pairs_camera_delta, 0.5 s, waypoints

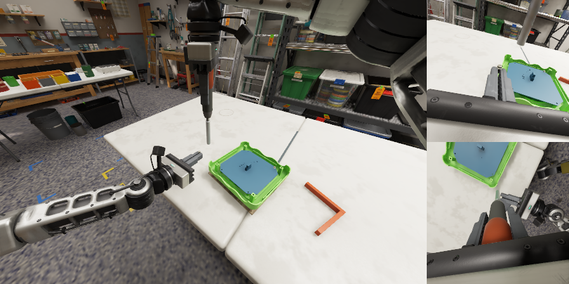R -18 -120 378, 0 79 61, -16 61 -78, 35. L -54 49 499, 62 -38 69, 78 39 -49, 3. Base. Head -6 38. Camera 475, 0 -79 -62

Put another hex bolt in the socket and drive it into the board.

R: position x=-26 y=+10 z=+7 rotation rx=+0.2 ry=+0.0 rz=+0.0 grip=-34 | L: position x=+0 y=+0 z=+0 rotation rx=-0.1 ry=+0.0 rz=+0.0 grip=+2 | base forward=+0 left=+0 turn_left=+0.0 | head pan=-0.1 tilt=+0.0
